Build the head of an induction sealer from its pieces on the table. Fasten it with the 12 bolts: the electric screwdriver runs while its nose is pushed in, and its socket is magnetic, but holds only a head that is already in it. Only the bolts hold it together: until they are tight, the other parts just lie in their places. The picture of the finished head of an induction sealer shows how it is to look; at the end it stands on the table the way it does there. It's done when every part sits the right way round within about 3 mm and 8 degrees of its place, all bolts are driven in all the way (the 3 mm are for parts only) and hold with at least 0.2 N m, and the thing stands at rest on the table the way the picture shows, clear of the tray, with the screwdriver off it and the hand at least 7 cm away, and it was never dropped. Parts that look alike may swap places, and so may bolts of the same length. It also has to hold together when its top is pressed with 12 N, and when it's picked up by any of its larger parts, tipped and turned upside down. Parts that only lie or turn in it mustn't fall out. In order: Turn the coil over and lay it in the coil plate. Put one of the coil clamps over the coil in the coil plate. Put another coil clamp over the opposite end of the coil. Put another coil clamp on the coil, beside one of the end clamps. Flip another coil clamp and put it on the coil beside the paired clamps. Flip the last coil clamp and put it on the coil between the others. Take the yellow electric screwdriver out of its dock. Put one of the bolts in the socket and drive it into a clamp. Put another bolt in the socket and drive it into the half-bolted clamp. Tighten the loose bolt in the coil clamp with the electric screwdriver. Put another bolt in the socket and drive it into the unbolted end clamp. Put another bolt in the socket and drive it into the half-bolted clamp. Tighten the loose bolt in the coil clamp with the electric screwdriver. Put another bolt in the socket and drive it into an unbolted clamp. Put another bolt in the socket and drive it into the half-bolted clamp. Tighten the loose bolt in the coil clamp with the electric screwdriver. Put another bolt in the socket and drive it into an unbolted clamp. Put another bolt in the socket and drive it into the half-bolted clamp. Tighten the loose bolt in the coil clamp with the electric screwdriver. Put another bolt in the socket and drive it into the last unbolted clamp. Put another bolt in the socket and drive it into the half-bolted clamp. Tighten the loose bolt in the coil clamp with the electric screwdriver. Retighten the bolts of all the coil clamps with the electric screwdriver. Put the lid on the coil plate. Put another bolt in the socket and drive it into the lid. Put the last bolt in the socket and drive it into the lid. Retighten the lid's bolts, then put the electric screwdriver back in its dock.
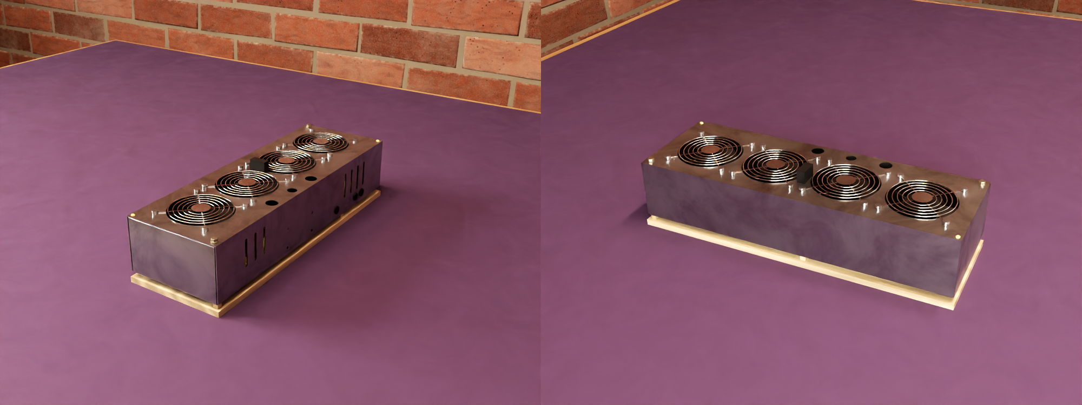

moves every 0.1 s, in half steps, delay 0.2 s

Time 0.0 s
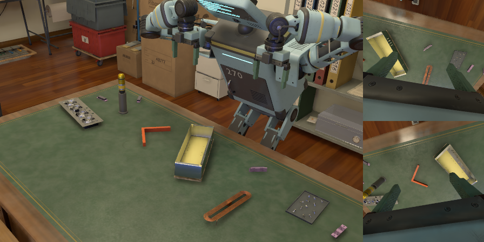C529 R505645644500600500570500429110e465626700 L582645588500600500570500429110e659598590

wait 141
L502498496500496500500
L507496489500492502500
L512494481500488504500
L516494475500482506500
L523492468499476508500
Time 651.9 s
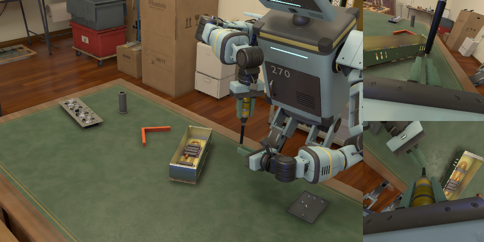C529 R558667563501600497404500471032e527610636 L557702564444518581582500557012e661687545

R474504522 L518510477487500493506
R457510537 L531516462475500486500
R440516549 L544522447466502479500
R429518561 L557528432460502475500
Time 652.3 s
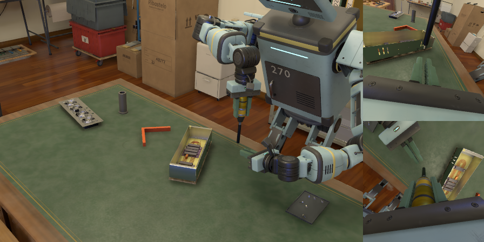C529 R554668567501600497404500471032e525610638 L560704560444526579582501557008e663685543

R425518566e446504572 L562532423456504474500
R423518566 L565530419454504472500e531452464
R425520564e456508573 L567528415452504472500
R429524563 L573536417454504470500
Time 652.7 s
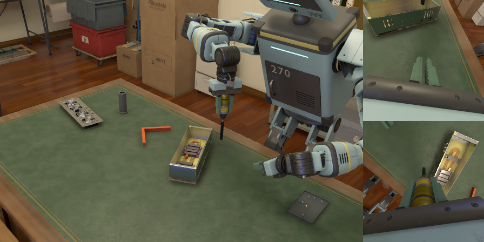C529 R539672580501600496404500470032e513612652 L572710545453558567584505555008e669676536

R438516551 L569524413454504472500
R455538543 L571532417454506470500
R472548526 L569526415454506470500
R485552513 L571524415454506468500
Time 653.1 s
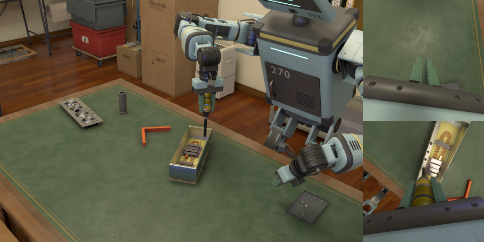C529 R524679594501600497404500471032e504616669 L589718524472588539587505550008e676665530

R496544504 L567522419458506471500
R500522500 L558520430464504475500
L546516445471504480500
L531510464479502484500
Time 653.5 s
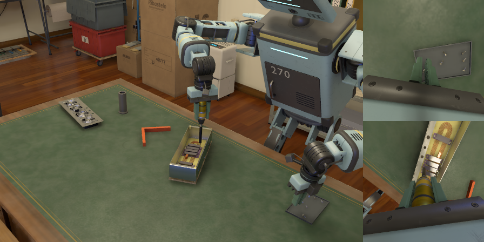C529 R522688595501600497404500471032e503621671 L602722506493599510589502545008e679661528

L516504481489502491500
L506502494e502492496
hold
hold
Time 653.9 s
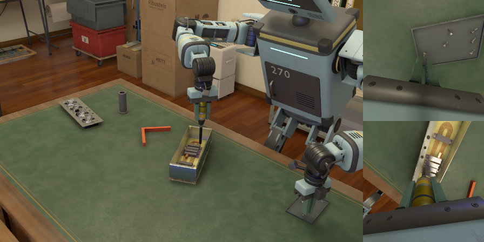C529 R522688595501600497404500471032e503621671 L607724501500600500590500543008e679660528

hold
hold
hold
hold
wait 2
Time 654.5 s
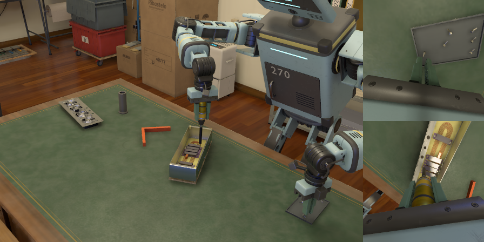C529 R522688595501600497404500471032e503621671 L607724501500600500590500543008e679659527

hold
hold
hold
hold
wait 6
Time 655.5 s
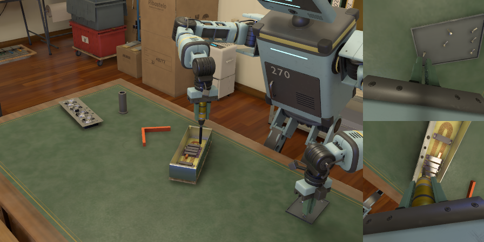C529 R522688595501600497404500471032e503621671 L607724501500600500590500543008e679659527

R500504500
R502514502
R502524502e500506498
R500530502
R500526500
R500518500
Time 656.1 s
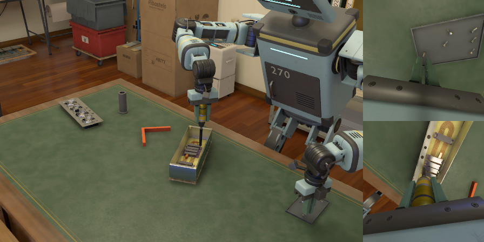C529 R522691595501600497404500471032e503622670 L607724501500600500590500543008e679659527

R500508500
hold
hold
hold
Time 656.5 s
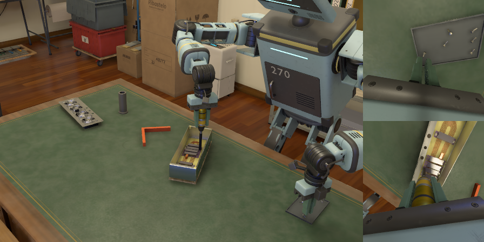C529 R522696595501600497404500471032e503624670 L607724501500600500590500543008e679659527

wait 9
R500500500
R500502500
R500502502
R500502504
R498502504
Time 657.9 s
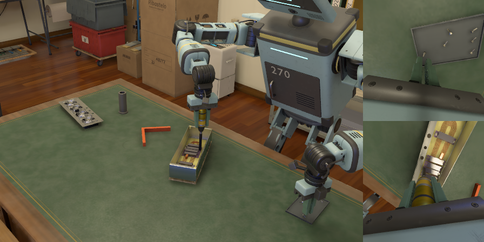C529 R522696595501600497404500471032e503624670 L607724501500600500590500543008e679659527

hold
R498500498
R498500500
R498500502
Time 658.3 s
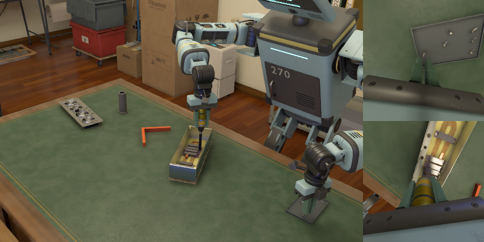C529 R522696596501600496404500471032e503624670 L607724501500600500590500543008e679659527

hold
R500500500
hold
hold
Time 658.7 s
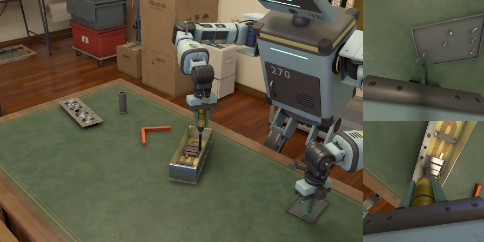C529 R522696596502600496404501471032e503624671 L607724501500600500590500543008e679659527

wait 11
R500504500
R500506500
R500508500
R500510500
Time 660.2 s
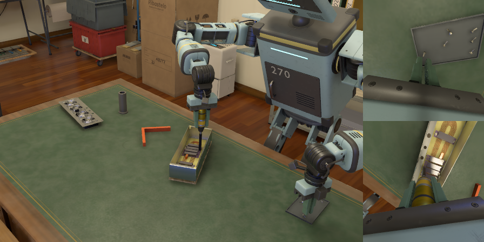C529 R522696596501600497404500471032e503624670 L607724501500600500590500543008e679659527

R500510500
hold
R498508502
hold
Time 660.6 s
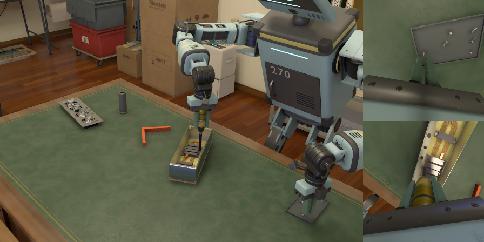C529 R522697596501600497404500471032e503625670 L607724501500600500590500543008e679659527

hold
R500510500
hold
hold
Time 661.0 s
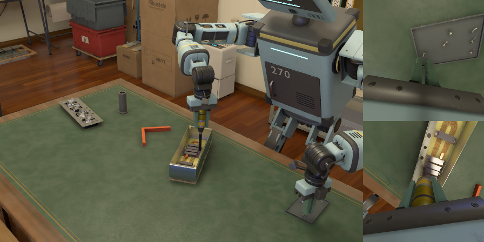C529 R522697596501600497404500471032e503625670 L607724501500600500590500543008e679659527

hold
R500510502
hold
hold
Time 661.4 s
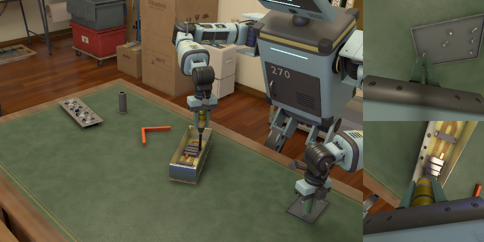C529 R522697596501600497404500470032e503625670 L607724501500600500590500543008e679659527

R498510500
hold
hold
R500510500
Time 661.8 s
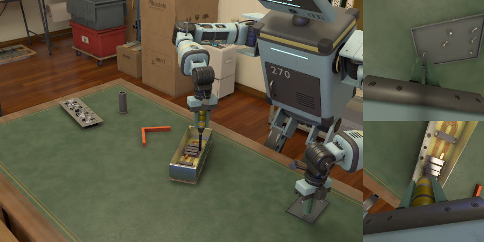C529 R522697596501600497404501470032e503625670 L607724501500600500590500543008e679659527

hold
hold
hold
hold
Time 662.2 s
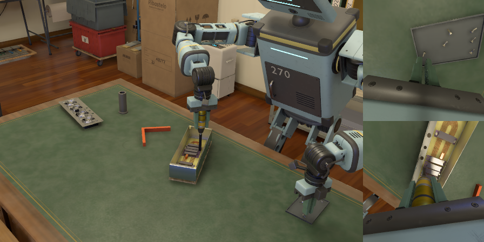C529 R522698596501600497404500470032e503625670 L607724501500600500590500543008e679659527

hold
hold
hold
hold
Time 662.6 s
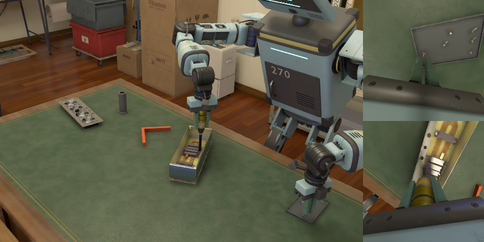C529 R522698596501600497404500470032e503625670 L607724501500600500590500543008e679659527

hold
hold
hold
hold
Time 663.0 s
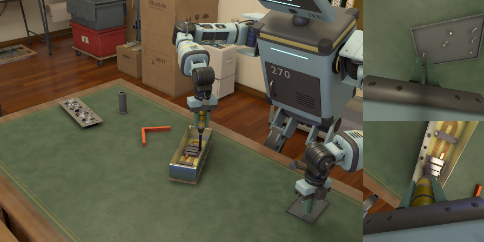C529 R522698596501600497404500470032e503625670 L607724501500600500590500543008e679659527

hold
hold
hold
hold
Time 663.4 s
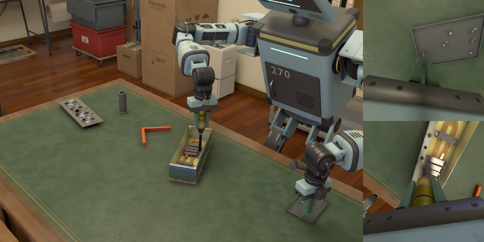C529 R522698596501600497405500470032e503625670 L607724501500600500590500543008e679659527

R498504500
R498498502
R498498502
hold
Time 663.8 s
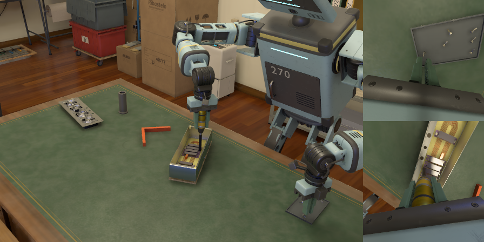C529 R522697596501600497404500470032e503625670 L607724501500600500590500543008e679659527

R500506502
R500512502
R500514502
R498510500
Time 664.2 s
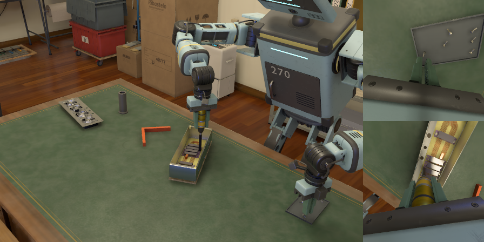C529 R522698596501600496404500470032e503625670 L607724501500600500590500543008e679659527

hold
hold
R500502500
R500496500
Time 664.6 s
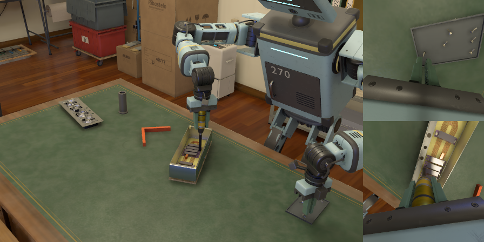C529 R522698596502600497404501470032e503625670 L607724501500600500590500543008e679659527

R500496500
hold
hold
hold
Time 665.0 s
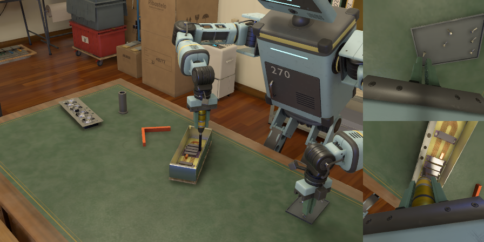C529 R522697596501600497404500471032e503625670 L607724501500600500590500543008e679659527

hold
hold
hold
hold
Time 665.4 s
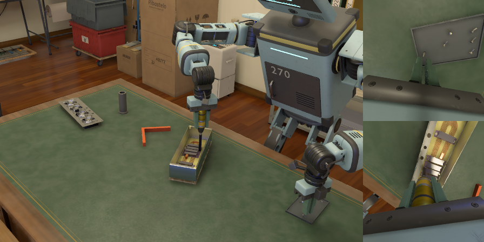C529 R522697596501600497404500471032e503625670 L607724501500600500590500543008e679659527

hold
hold
hold
hold
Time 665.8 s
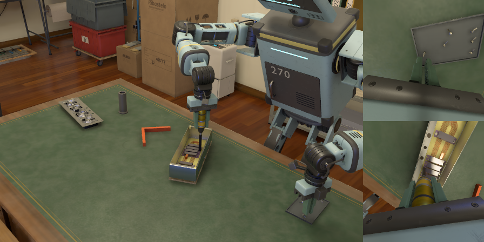C529 R522697596501600497404500471032e503625670 L607724501500600500590500543008e679659527

hold
R498496502
R498490502
R500486500
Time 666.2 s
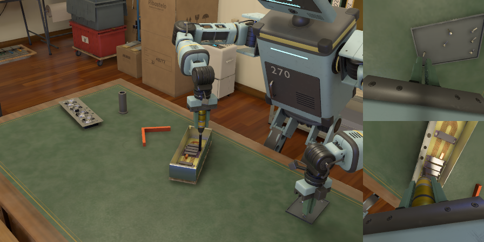C529 R522697596501600497404500470032e503625670 L607724501500600500590500543008e679659527

R502486500
R502490500
hold
hold
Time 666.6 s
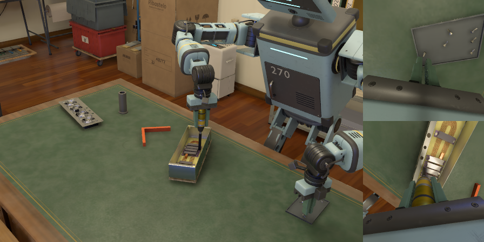C529 R522696596501600497404500470032e503624670 L607724501500600500590500543008e679659527

hold
hold
hold
hold
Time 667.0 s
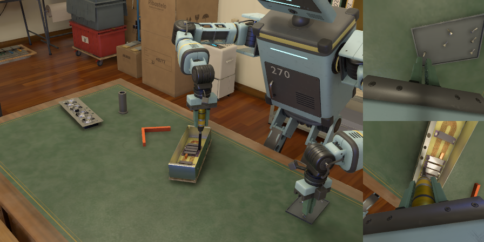C529 R522696596501600497404500470032e503624670 L607724501500600500590500543008e679659527

hold
hold
hold
hold
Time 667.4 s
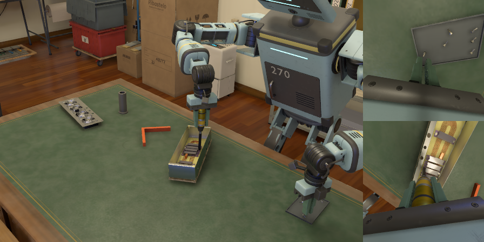C529 R522696596501600497404500470032e503624670 L607724501500600500590500543008e679659527

hold
hold
hold
hold
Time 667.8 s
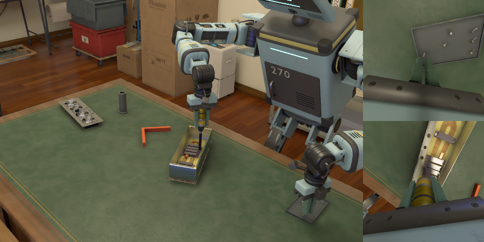C529 R522695596502600497404501470032e503624670 L607724501500600500590500543008e679659527

hold
hold
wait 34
R500502500
R500504500
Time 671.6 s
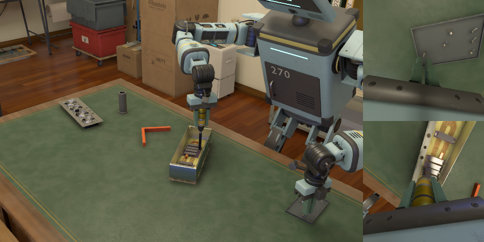C529 R522695596501600497404500471032e503624670 L607724501500600500590500543008e679659527

R500506500
R500510500
R500510500500496500500
R500508500500492500500
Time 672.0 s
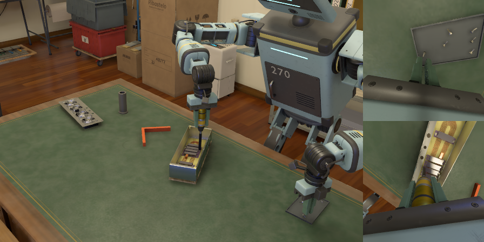C529 R522696596501600497404500471032e503624670 L607724501500600500590500543008e679659527

R500502500
R500496500
R502492500e502490498
R502488500
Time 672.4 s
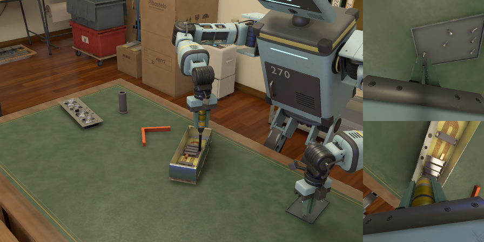C529 R522697596501600497406500467032e503625670 L607724501500600500590500543008e679659527

R502488500
R502496500 L502502500
hold
hold
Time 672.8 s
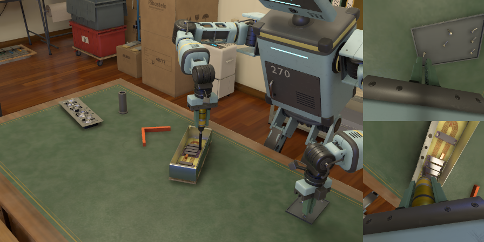C529 R522696596501600497406500467032e503624670 L607724501500600500590500543008e679659528

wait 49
R500494500
R500482500500504500500
R490472503500506500500
R463476509500504500500
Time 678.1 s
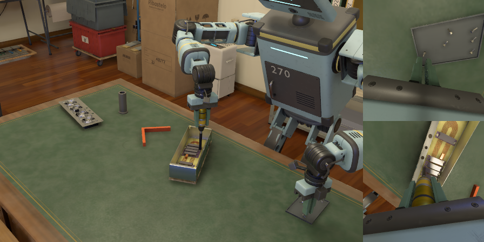C529 R522695596501600497405500468032e503624670 L607724501500600500590500543008e679659528

R439486515
R428498520
R438506519
R465512509
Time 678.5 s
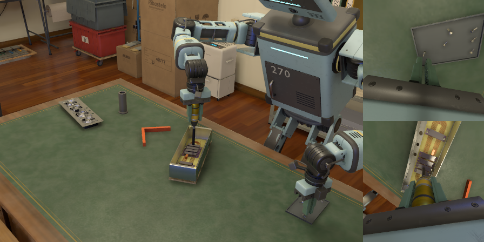C529 R511691599501600497405500470032e502623676 L607724501500600500590500543008e679659528

R490516501
R500518498
R502514498
R500508500
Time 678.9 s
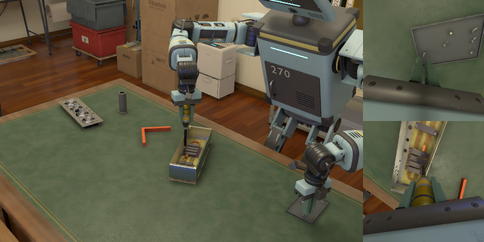C529 R507694600501600497405500470032e501624677 L607724501500600500590500543008e679659528

R500504500
R502500502
hold
R502500500
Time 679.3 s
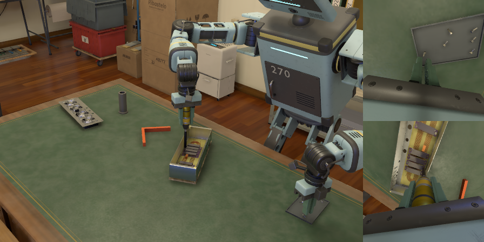C529 R507696600501600497405500470032e501625677 L607724501500600500590500543008e679659528

R502500496
R500500494
R498502496
R498506500
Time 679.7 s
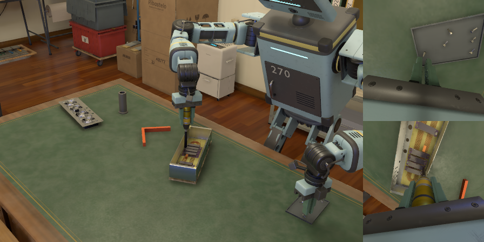C529 R507696600501600497405500470032e501625676 L607724501500600500590500543008e679659528

R500510502e500498500
R500512502
R498512502
hold
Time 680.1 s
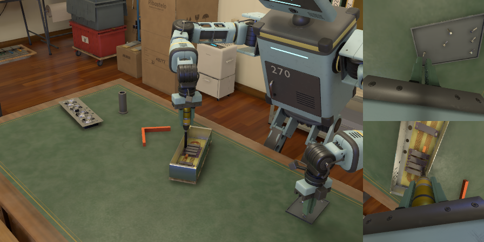C529 R507697600501600497405500470032e501625676 L607724501500600500590500543008e679659528

R500510502
hold
hold
hold
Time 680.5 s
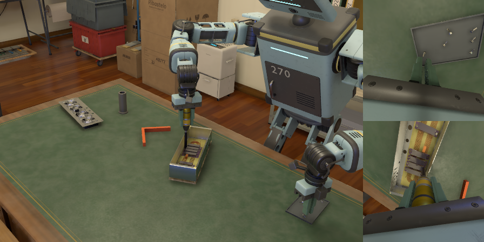C529 R507697600501600497405500470032e501626676 L607724501500600500590500543008e679659528

hold
hold
R498510500
hold
